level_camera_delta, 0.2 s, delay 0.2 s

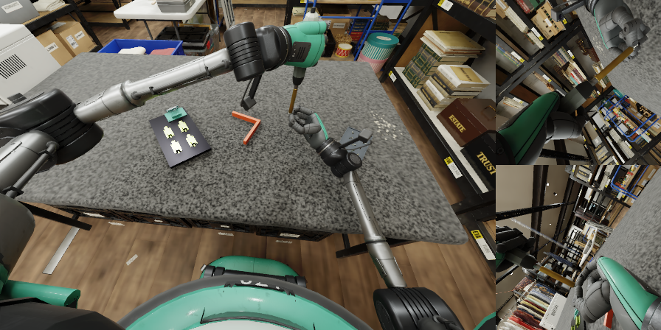R 111 342 405, -95 -25 19, 20 -3 98, 0, tips 18 41 106, 19 53 107, 7 45 63, -10 43 56, -22 41 51. L 125 175 466, 17 7 98, -97 -17 18, 0, tips 34 -64 103, 20 -39 66, 5 -38 67, -9 -33 63, -21 -31 61. Base. Camera 508, -1 83 55, 100 1 0

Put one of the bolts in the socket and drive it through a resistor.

R499500498500496500500t501504499i500497498m500500501r500500500l500500500 L500500500500500500500t499499499i501493490m500493491r499493489l500492487 B500500500
